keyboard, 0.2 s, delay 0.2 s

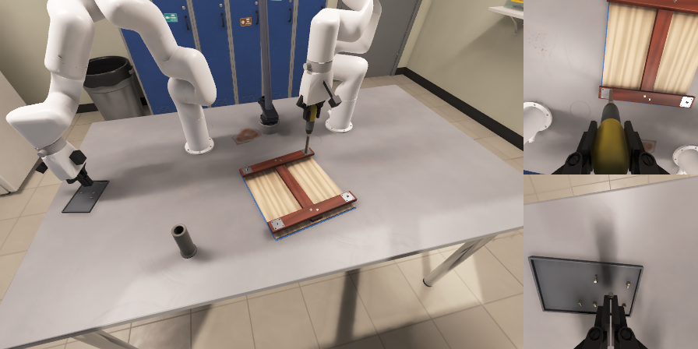R -645 610 591, 11 99 1, -9 0 100, 2. L 165 436 736, 0 100 1, -86 0 -50, 34. Camera 658, -1 71 71, 100 2 0

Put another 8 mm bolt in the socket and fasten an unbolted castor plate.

R> d27 r8 s7 k1 q11 l2 x2 L> d1 s1 x34
